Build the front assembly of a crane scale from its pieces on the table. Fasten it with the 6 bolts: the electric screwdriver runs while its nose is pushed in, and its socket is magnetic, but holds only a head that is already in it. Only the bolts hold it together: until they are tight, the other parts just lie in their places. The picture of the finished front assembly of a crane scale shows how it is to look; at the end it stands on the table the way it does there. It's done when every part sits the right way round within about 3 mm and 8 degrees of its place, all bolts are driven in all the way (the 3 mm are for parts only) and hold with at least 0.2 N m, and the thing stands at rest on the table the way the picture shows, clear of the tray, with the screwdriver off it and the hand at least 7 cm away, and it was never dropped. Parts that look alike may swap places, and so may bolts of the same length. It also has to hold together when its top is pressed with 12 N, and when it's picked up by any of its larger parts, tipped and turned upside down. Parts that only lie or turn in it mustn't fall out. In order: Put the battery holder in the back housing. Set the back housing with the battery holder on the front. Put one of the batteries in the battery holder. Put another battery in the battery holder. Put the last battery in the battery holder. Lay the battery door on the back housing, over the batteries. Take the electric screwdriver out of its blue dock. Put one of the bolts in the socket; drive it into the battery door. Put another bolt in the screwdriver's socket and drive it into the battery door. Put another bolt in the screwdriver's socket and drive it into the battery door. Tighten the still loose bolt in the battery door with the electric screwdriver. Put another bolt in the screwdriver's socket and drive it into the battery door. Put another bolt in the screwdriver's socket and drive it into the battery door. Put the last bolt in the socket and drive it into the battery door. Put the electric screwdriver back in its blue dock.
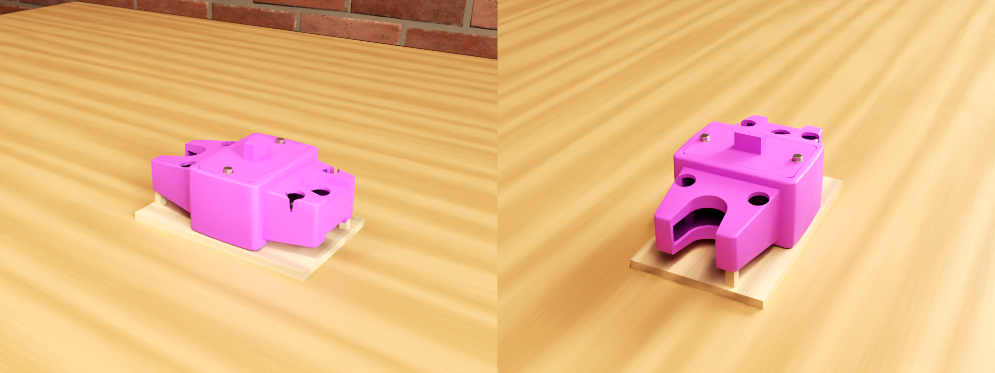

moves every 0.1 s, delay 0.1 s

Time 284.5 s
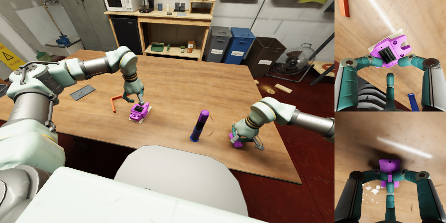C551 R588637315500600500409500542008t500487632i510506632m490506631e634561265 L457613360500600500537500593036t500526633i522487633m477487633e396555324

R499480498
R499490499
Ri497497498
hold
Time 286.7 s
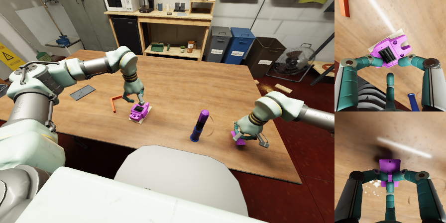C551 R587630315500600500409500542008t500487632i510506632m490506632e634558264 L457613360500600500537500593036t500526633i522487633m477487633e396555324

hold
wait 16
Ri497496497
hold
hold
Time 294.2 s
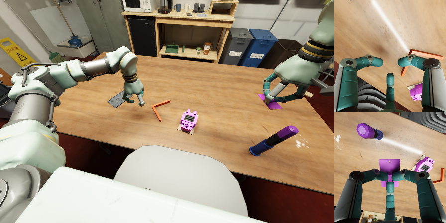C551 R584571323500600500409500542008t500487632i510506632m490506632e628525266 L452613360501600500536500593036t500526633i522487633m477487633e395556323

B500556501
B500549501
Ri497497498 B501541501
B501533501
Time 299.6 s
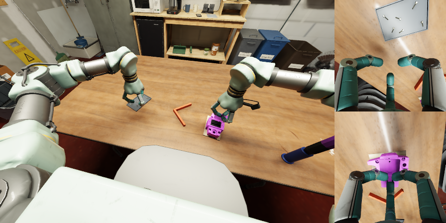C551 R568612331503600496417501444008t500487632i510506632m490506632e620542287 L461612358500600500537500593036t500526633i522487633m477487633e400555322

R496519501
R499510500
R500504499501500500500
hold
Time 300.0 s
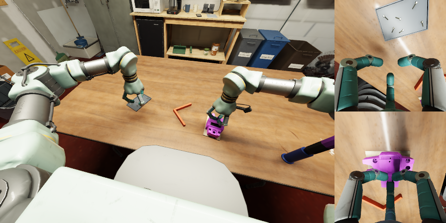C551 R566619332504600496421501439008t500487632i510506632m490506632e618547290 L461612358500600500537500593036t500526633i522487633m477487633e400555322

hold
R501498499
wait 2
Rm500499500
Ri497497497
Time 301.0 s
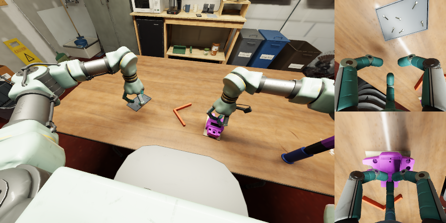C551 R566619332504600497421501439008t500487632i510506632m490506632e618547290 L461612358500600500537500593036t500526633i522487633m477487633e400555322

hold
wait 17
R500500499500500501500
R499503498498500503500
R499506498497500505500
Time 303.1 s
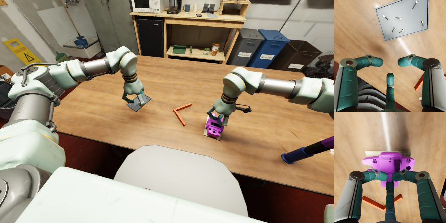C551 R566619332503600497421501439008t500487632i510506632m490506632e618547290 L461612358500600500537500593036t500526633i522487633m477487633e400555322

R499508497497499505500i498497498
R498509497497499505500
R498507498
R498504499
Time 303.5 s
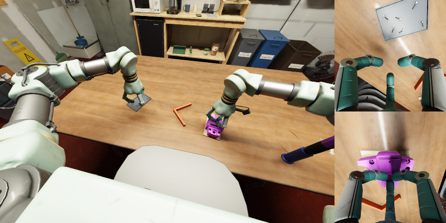C551 R566622331497600493422494438008t500487632i510506632m490506632e619550289 L461612358500600500537500593036t500526633i522487633m477487633e400555322

R499502499
R500501499
R502500499m501499499
hold
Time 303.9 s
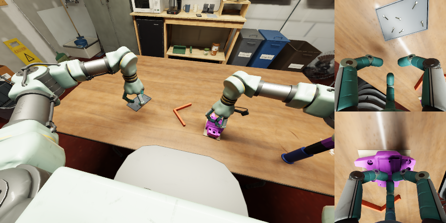C551 R565624331496600492422492438008t500487632i510506632m490506632e619552289 L461612358500600500537500593036t500526633i522487633m477487633e400555322

R502499499501500499500
R501499498i497498498m503498498
R501501498502500497500m502499499
R501502498503500497500
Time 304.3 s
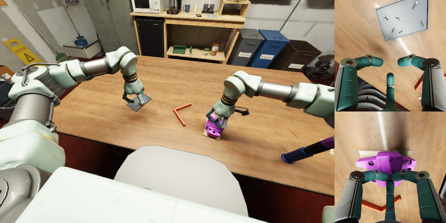C551 R566623332497600493422493438007t500488632i510506632m491505631e619551289 L461612358500600500537500593036t500526633i522487633m477487633e400555322

R501503498503500496500
R501503498502500497500
R501503498
R502503498501501499500
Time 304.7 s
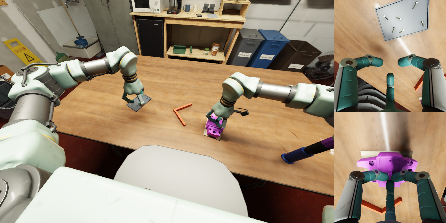C551 R566624332501600496422499438006t500488631i509506631m492505630e618551289 L461612358500600500537500593036t500526633i522487633m477487633e400555323

R502502498
hold
R501500498500500500500
hold
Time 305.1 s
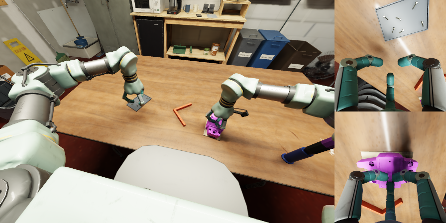C551 R566625332502600497421500438006t500488632i509506631m492505631e618551289 L461612358500600500537500593036t500526633i522487633m477487633e400555322

Rt500499500i500499500m498500500
Rt500496501i505502501m495503502
Rt500494501i507503501m492504502
hold
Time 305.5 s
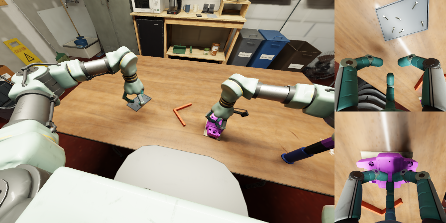C551 R566625331502600497421500438009t500486632i510506632m490506631e618551290 L461612358500600500537500593036t500526633i522487633m477487633e400555322

R500498500
hold
Rt500499500
hold
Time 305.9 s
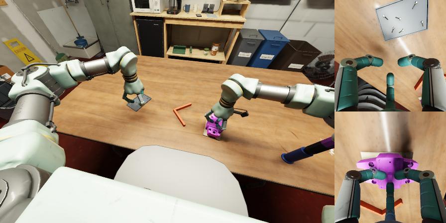C551 R566625331502600497421500438021t500481633i516509632m484509632e618551289 L461612358500600500537500593036t500526633i522487633m477487633e400555323

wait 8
R500496499
R500492499
R499484499t500494500i506503500m495503500
R499474499
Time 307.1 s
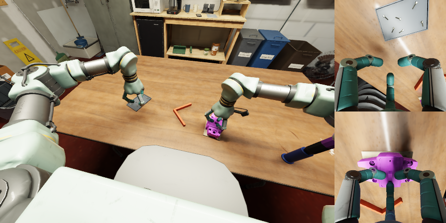C551 R566623332502600497421500438022t500481633i516509632m484509633e618551289 L461612358500600500537500593036t500526633i522487633m477487633e400555322

R499466500t500494500i506503500m494504500
R500465499t500492501i507504500m493504500
R501472499
R501484498t500495500
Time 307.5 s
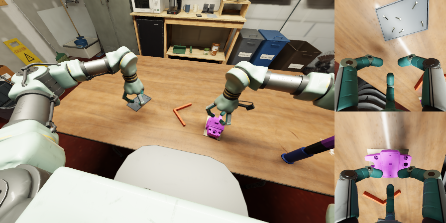C551 R566612332502600497421500438039t500472633i524513632m476514633e618544289 L461612358500600500537500593036t500526633i522487633m477487633e400555322

Rm498501500
R501498499t500500499
hold
hold
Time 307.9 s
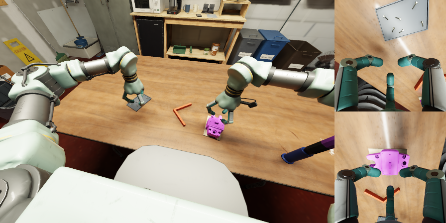C551 R566610332502600497421500438045t500469633i527515632m474515633e619542289 L461612359500600500537500593036t500526633i522487633m477487633e400555322

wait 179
Rt500497503i503502503m497502503
Rt500487510i514509512m486508512
Rt500469515i531518515m469518515
Rt500458511i535520511m465520511
Rt500466505i530517503m470517503
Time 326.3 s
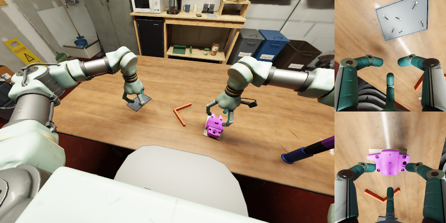C551 R566610332502600497421500438105t500441648i553531648m447531648e619542289 L461612358500600500537500593036t500526633i522487633m477487633e400555322

Rt500479500i518510499m482510499
Rt500490498
Rt500495499m497502499
hold
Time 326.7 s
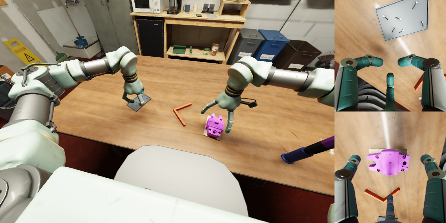C551 R566610332502600497421500438142t500419647i571541647m429541647e619542289 L461612358500600500537500593036t500526633i522487633m477487633e400555322

hold
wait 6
R500497499500499500500t500501500i499499500m502499500
R500491498500497500500t500505502i494496503m507496503
R501481497500494500500t500511503i486492505m514492505
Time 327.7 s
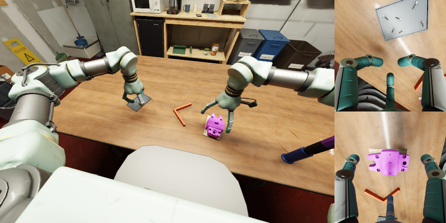C551 R566609332502600497422500438142t500418647i570540647m430540647e619542289 L461612358500600500537500593036t500526633i522487633m477487633e400555322

R502467496500490500500t500522505i472484506m528484506
R503454496500486501500t500521504i472484504m528484504
R505446496500483501500t500526502i466481499m534481499
R507443496500482501500t500517499i477487496m522487496
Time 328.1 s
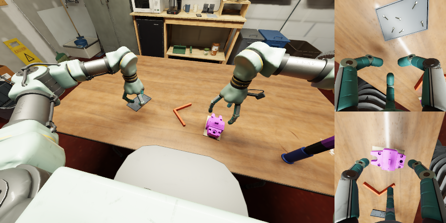C551 R567597331502600497431500427090t500440652i544525653m457525653e619535287 L461612358500600500537500593036t500526633i522487633m477487633e400555322

R508442496500481500500t500517496i478488491m521488491
R509443495500481500500t500496494i515509495m484509495
R514451491500480501500t500484496i527516498m472516498
R522462486499480501500t500506498i505503500m495503500
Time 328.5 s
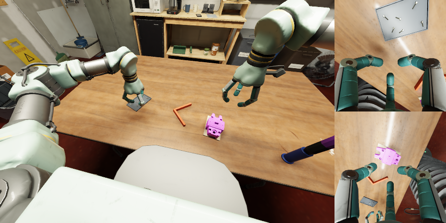C551 R570576330502600498451499413060t500454648i529517647m470517647e619521282 L461612358500600500537500593036t500526633i522487633m477487633e400555322

R535476481499480501500t500509499i500500499m501499499
R545487477500480500500t500497499i506503499m494503499
R551496472500480500500
R553499469500479500500t500498500i503501500m497502500
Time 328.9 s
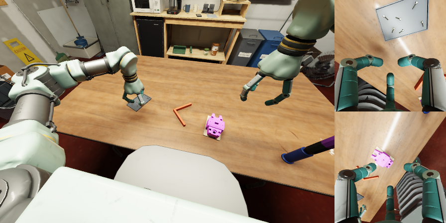C551 R583568323501600498475499403079t500452647i541523647m459523647e625515271 L461612358500600500537500593036t500526633i522487633m477487633e400555322

R554501468500479501500t500499500i501501500m499501500
R555501469500479501500t500505500i496498500m504498500
R555501470500480500500t500504499i495498499m505497499
R555500470500480500500t500512499i486492498m514492498
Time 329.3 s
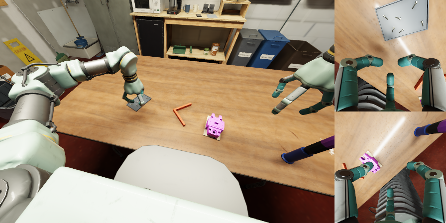C551 R603568312500600499502499400084t500450647i543525647m457525647e636519253 L461612359500600500537500593036t500526633i522487633m477487633e400555323

R554498470500479500500t500522496i474485493m526485493
R553496470500479500500t500523495i473484492m527484492
R552497470500479499500t500526491i471483487m529483487
R551500470500480499500t500494503i509505505m492505505
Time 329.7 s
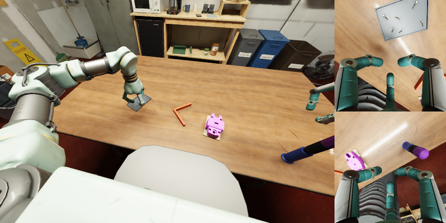C551 R623568301499600500528500404029t500473642i518510641m482510640e642523236 L461612359500600500537500593036t500526633i522487633m477487633e400555323

R548505473500480499500m483510508
R542508477500482500500t500486506i519511509m481511509
R531510484500486500500t500496502
R519508489500490499500e503514494
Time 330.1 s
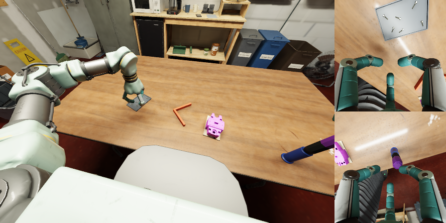C551 R637572292499600500550501414050t500466646i528516647m472516646e641531225 L456613358500600500536500593036t500526633i522487633m477487633e396556322

R508504494
R502501497
hold
hold
hold
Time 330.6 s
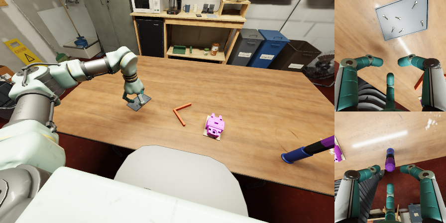C551 R641574291500600500556500417052t500466647i529517647m471517647e642535222 L456613358500600500536500593036t500526633i522487633m477487633e396556322

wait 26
R499501499
R499508500
R499516500
R499524500
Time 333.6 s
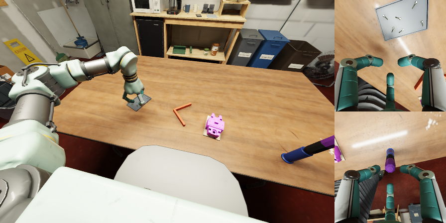C551 R641576291500600500556500417052t500466647i529517647m471517647e642535222 L456613358500600500536500593036t500526633i522487633m477487633e396556322

R499528500
R500531499
R500533499
R500535499500500500500
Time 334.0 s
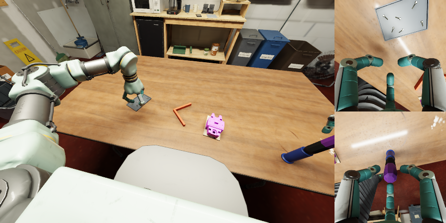C551 R641587291500600500556500417052t500466647i529517647m471517647e642540221 L456613358500600500536500593036t500526633i522487633m477487633e396556322

R499534500
R498531500
R498525500
R499519498
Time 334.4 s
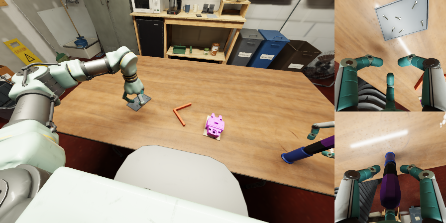C551 R641600291500600499556500417052t500466647i529517647m471517647e643544221 L456613358500600500536500593036t500526633i522487633m477487633e396556322

R499512498
R499505498
hold
hold
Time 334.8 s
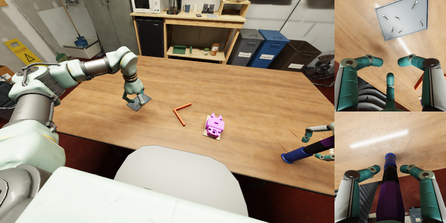C551 R641605291500600500556500417052t500466647i529517647m471517647e643545220 L456613358500600500536500593036t500526633i522487633m477487633e395556322

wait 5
R500500499
R500503499
R500505499
R499505499
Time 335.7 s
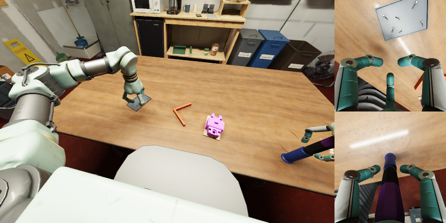C551 R641605291500600500556500417052t500466647i529517647m471517647e643546220 L456613358500600500536500593036t500526633i522487633m477487633e396556322

R499505499
R499498499
hold
hold
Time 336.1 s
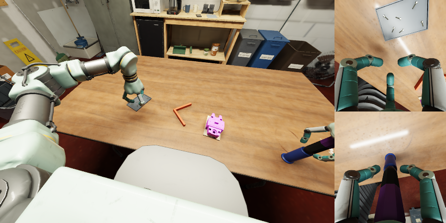C551 R645605291500600500555500417052t500466647i529517647m471517647e647545220 L461612359500600500537500593036t500526633i522487633m477487633e400555323

hold
hold
hold
R499501499t500502500i498499500m501499500
R499504499t500506498i493496498m507496498
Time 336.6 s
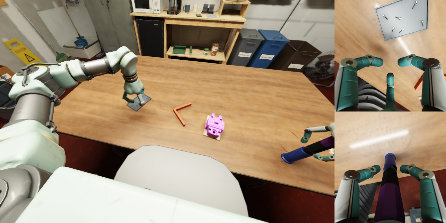C551 R645604291500600500555500417052t500466647i529517647m471517647e647544220 L461612359500600500537500593036t500526633i522487633m477487633e400555323

R499506498t500510497i488493496m512493496
Rt500514495i482490493m518490493
R500505498t500513496i484490493m517491493
Rt500511497i486492494m514492494
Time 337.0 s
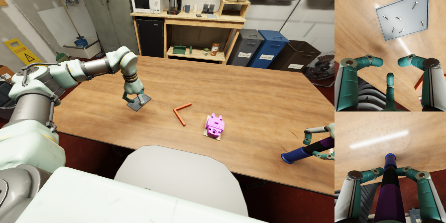C551 R645605291500600500555500417029t500477643i519511644m480511644e647545220 L461612359500600500537500593036t500526633i522487633m477487633e400555323

Rm514492494
hold
hold
hold
hold
Rm515492493
hold
hold
Ri486493494
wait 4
Rt500509496i484493492m517491492
R500502498t500518491i474487484m527486484
R500498498t500521489i471485480m530484480
R500490498
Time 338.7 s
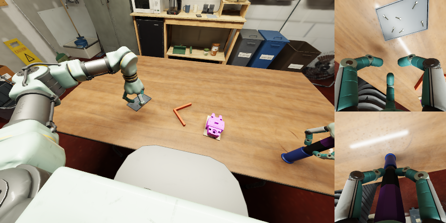C551 R645605291500600500555500417027t500479644i518510644m481511644e647545220 L461612359500600500537500593036t500526633i522487633m477487633e400555323

R500481499i471485480
R499469499t500521488i471486480m530484479
R498459498
R498454498
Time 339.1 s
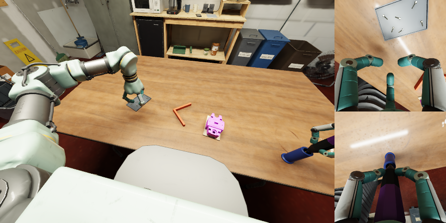C551 R641600291500600500556500417026t500479644i518510644m481511644e643545220 L456613358500600500536500593036t500526633i522487633m477487633e395556322

R498452498
R499453499
R499454499
R499460499i470486480
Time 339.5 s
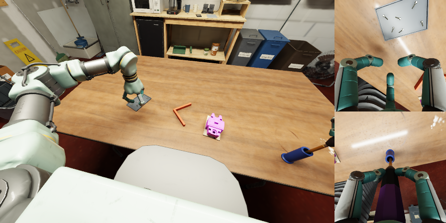C551 R641583291500600500556500417026t500480644i518510644m481511644e643541221 L456613358500600500536500593036t500526633i522487633m477487633e395556322

R499468499
R499481498
R499490499
hold
